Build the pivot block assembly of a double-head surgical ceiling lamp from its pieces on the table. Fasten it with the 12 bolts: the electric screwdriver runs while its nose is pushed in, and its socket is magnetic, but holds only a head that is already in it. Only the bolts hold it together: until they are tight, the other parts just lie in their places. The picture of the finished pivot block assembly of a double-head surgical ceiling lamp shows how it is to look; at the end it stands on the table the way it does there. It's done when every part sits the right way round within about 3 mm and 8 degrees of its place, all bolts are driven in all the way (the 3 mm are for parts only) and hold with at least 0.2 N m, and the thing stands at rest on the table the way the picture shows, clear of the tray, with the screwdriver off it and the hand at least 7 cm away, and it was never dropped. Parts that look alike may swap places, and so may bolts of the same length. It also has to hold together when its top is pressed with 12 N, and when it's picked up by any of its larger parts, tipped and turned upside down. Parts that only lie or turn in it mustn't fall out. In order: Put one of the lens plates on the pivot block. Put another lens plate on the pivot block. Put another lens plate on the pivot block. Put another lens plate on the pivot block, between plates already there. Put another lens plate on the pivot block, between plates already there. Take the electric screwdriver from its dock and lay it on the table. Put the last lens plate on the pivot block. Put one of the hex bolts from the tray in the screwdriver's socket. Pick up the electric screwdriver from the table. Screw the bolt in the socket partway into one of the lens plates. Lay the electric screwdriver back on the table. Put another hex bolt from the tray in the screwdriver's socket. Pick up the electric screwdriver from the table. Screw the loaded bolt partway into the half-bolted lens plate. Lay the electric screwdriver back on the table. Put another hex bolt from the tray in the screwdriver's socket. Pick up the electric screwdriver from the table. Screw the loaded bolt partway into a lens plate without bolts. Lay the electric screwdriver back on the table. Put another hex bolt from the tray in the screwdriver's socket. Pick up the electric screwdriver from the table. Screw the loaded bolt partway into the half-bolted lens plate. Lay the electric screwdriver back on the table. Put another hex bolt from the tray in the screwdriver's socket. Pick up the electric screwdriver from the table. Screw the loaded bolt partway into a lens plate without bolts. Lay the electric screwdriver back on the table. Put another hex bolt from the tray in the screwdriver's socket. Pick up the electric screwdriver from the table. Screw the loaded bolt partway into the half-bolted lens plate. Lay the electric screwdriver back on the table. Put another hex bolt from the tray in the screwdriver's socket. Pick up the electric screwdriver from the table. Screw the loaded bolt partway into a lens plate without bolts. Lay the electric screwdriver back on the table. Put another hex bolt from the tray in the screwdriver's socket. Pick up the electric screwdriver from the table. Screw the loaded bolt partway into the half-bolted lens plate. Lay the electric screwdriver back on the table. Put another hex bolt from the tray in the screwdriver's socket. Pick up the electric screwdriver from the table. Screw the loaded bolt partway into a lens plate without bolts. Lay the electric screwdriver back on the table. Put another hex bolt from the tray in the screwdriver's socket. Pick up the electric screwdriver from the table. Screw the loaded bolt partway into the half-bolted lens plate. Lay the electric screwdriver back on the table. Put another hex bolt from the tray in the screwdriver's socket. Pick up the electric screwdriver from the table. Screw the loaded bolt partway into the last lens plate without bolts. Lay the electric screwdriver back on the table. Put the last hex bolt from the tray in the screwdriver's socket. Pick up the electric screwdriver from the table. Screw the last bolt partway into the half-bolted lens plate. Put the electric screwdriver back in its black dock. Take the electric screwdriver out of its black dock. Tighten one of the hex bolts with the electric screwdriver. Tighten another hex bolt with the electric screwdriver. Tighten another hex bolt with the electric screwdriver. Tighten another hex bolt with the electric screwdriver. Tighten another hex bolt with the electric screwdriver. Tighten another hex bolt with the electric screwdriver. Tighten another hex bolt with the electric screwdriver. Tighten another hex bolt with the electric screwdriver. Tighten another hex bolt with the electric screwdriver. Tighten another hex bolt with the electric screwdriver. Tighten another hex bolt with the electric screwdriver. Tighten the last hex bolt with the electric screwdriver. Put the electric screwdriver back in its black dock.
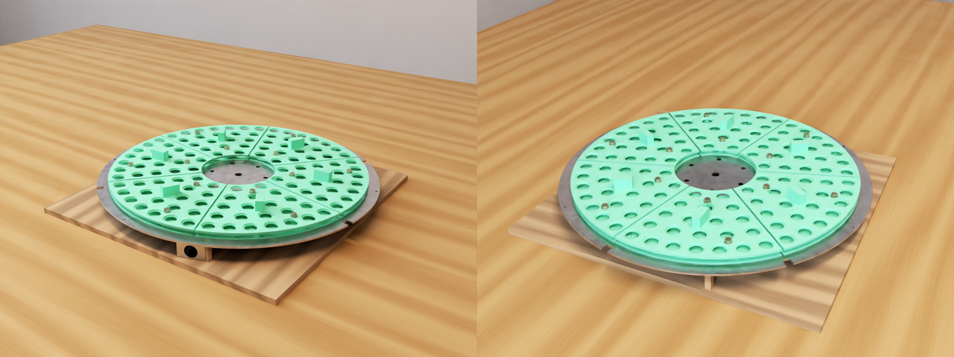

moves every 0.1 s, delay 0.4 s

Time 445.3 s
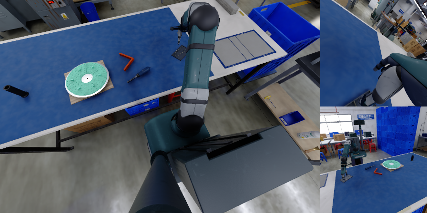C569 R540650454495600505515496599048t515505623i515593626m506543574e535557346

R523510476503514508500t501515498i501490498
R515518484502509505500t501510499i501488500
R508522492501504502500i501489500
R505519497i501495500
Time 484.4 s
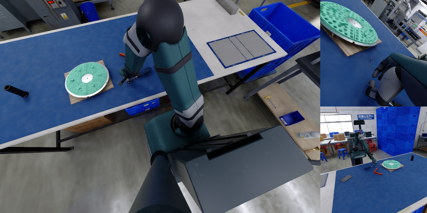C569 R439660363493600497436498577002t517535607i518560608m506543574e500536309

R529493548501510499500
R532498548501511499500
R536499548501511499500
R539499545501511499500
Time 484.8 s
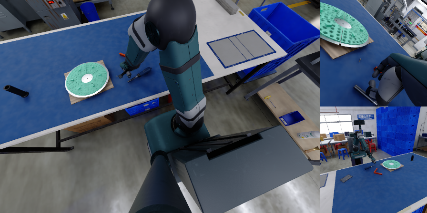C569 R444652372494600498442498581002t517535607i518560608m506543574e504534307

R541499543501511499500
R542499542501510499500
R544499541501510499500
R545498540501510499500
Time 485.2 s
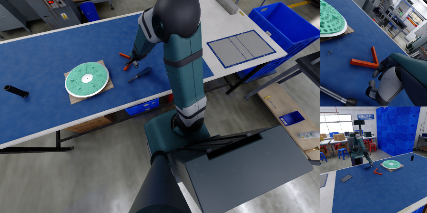C569 R457651391494600499455498589002t517535607i518560608m506543574e508535314

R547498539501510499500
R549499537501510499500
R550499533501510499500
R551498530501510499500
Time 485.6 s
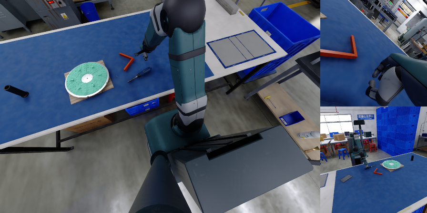C569 R474650408495600500469498595002t517535607i518560608m506543574e512538320

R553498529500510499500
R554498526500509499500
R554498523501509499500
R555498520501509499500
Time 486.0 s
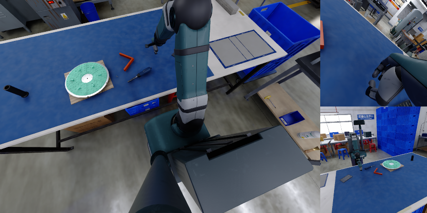C569 R494649422496600502483498598002t517535607i518560608m506543574e518540327

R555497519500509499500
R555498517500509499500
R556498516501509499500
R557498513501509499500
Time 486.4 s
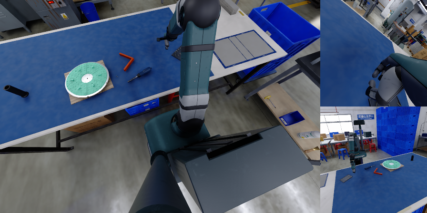C569 R515649432497600502497498600002t517535607i518560608m506543574e525543332

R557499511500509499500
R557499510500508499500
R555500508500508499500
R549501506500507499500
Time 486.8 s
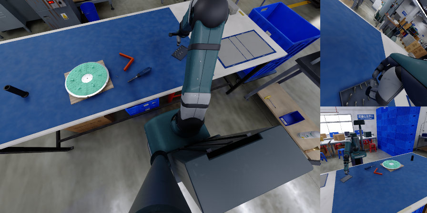C569 R538648439499600503510498600002t517535607i518560608m506543574e533546335

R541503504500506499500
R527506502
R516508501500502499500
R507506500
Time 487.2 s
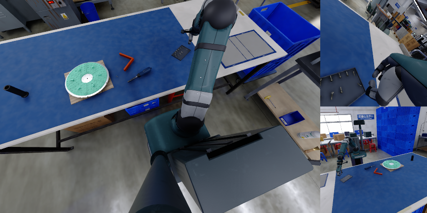C569 R560648443500600502521498598002t517535607i518560608m506543574e542550338

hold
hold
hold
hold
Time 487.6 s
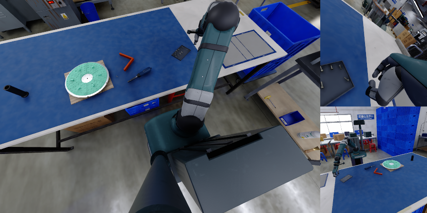C569 R570650444500600502526498597002t517535607i518560608m506543574e546553340

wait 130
R496499500500500500500t499488500i498511500
R488496501500498500500t499486501i498515500
R474496501500496500500
R460498501500493500500t499492501
R450500500500492500500t500497499
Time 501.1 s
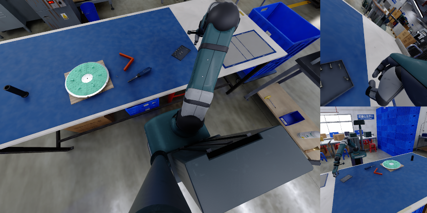C569 R570651444501600502526498597002t517535607i518560608m506543574e547553340

R444501500500491500500t500498499
R443501499500490500500
R443500497500490500500
R443499494499491500500
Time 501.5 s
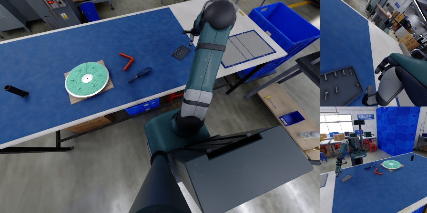C569 R558649444501600502519498598024t516520608i516574608m506543574e543552340

R442500492499491500500
R442501490500490500500
R443501488500490500500
R443500486500490500500
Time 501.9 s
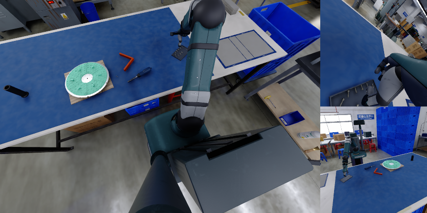C569 R535650444501600502505498600025t516519607i516575608m506543574e534550339

R443500484500490501500
R444500482499491501500
R444500480499490500500
R445500479500490500500
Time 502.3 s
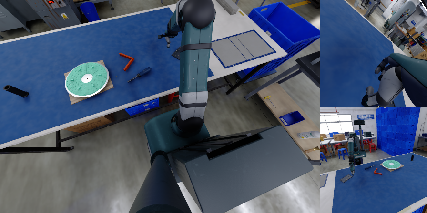C569 R512650439500600502490498600025t516519607i516575608m506543574e526548337

R447501476500490500500
R448502473499490500500
R449502472499490500500
R451501470500490500500
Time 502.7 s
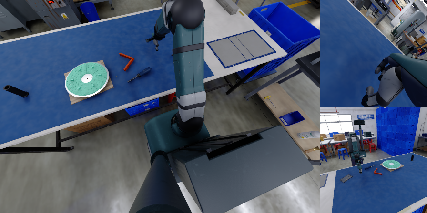C569 R489650432500600501476499597025t516519607i516575608m506543574e518547335

R452500467500490500500
R452499464499490500500
R453499464499490500500
R454500463500490500500
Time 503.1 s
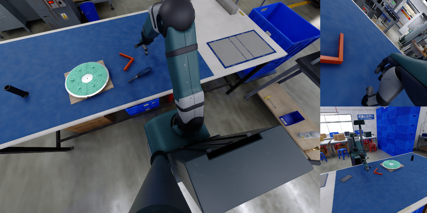C569 R468651421500600501462499593025t516519607i516575608m506543574e510545331

R456501461500490500500
R457501459500490500500
R459501457499489500500
R462502458499490500500
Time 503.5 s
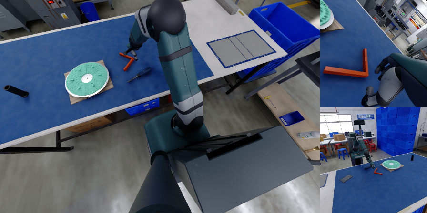C569 R449650407500600500449500586025t516519607i516575608m506543574e504543325

R466505460500491500500
R473511467500492500500
R481518477500495500500
R489521487499497500500
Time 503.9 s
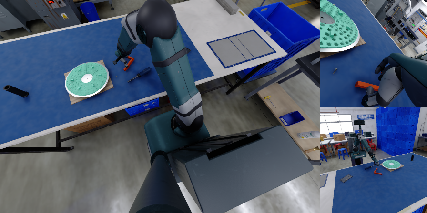C569 R432651391500600500436500577025t516519607i516575608m506543574e498542319

R495518494
R498512498
hold
hold
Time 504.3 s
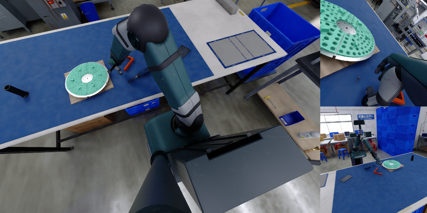C569 R423657380501600500429500570025t516519607i516575608m506543574e492543316

hold
hold
R500500500
hold
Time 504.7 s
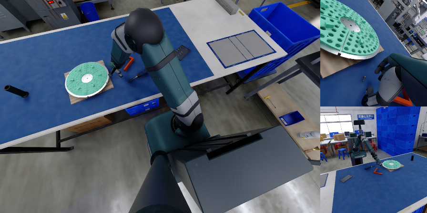C569 R422661379501600500428501570025t516519607i516575608m506543574e490546318

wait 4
R500499500t499496501i499505501
R501493499499500500500t499491510i499513514
R501485496498500498500t499484516i499515517
R503484486493498493500t499484515
R504489477489497488500t502488509
R503499479490497489500t501496503i500504502
R502508486493498492500t501499501
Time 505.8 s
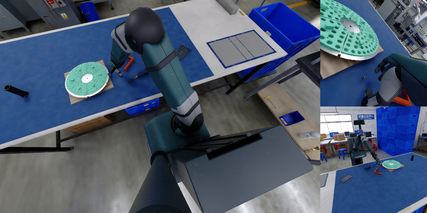C569 R422659378501600499428501570035t516514612i515584617m506543574e490545317

R501514493i500503500
R500515497t498499500
R501511501
R502506504500501500500
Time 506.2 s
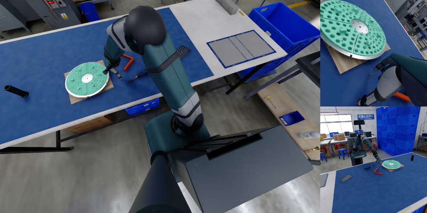C569 R424656370515598487427520566053t517500625i515593625m506543574e491543314

R503503507500502500500
R504501507
R505500507500502500500
R506499506
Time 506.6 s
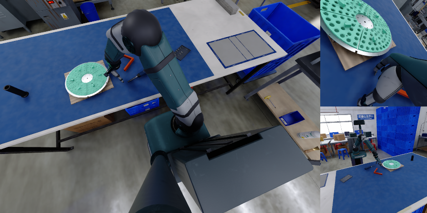C569 R424661369517597485428523565054t515499625i515594625m506543574e489545316

R507500505500501500500
R507500504500501500500
R508500502500502500500
R509500501
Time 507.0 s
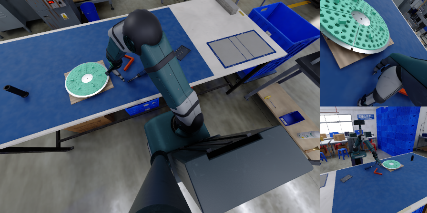C569 R426661372516597484430523567055t515499625i515594625m506543574e489546317

R509500500500501500500
R508499499500501500500
R505496499
R502492500
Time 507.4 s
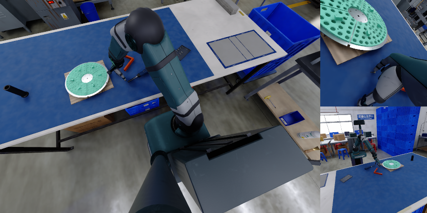C569 R429662373516597484431523569055t515499625i515594625m506543574e490545318

R499489503503500503500
R498487505506500506500t500503500i500495499
R496493507510500510500t501507496i500487487
R493503510512501512500t500510490i500486485
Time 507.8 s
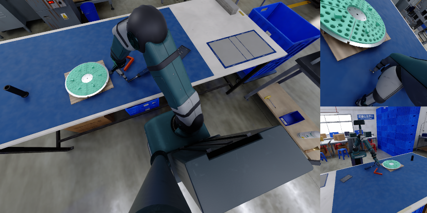C569 R432660373516597484432522569055t515499625i515594625m506543574e492544317

R493508510509501510500t500511485i501489484
R494509508505500505500t501510485i502491492
R497506505502500502500t502512490i502490497
Rt501512495i501488500
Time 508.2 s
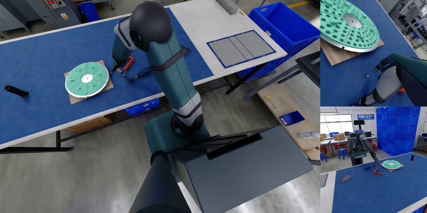C569 R430657376506600495430508571044t515504623i515584619m506543574e494541315

Ri501488500
Rt501509499i501490500
Ri501495500
Rt501505500i501497500
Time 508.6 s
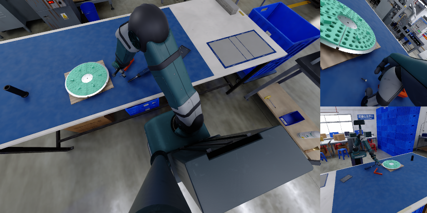C569 R428660379499600501431498572024t517518607i517571608m506543574e493543317

Rt500507500i500498500
Rt499497500i500497499
Rt500503498i501492497m500500498
Rt501508495i502488493m500500497
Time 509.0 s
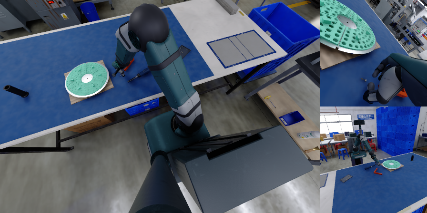C569 R427660379499600501431498572008t518529606i518561608m506543574e493543317

Rt502514493i503487492m500500497
Rt501511495i501493495m500500497
Rt499497504i498509505m500500502
R498503500t499496504i498510505
